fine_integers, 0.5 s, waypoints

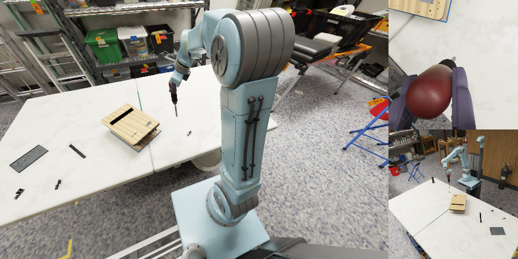R 553 66 333, 23 41 -88, 88 -48 1, 34. Base. Camera 11 159 678, 59 -21 -78, -34 -94 0
55308,6648,33299,-24398,-14437,-6153,3390,0,0,0

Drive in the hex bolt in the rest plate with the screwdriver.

56546,18762,33098,-24282,-14619,-6096,2570,0,25,1
